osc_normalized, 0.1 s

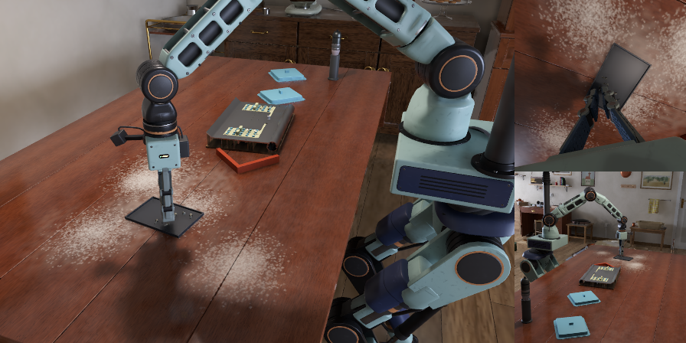R 538 302 43, 3 2 -100, 58 -82 0, 10. Base. Camera 107 933 554, 30 -82 -49, -94 -34 0

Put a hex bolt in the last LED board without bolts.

[-0.007, -0.009, -0.014, 0.000, 0.000, 0.015, 0.86, 0.000, 0.000, 0.000]
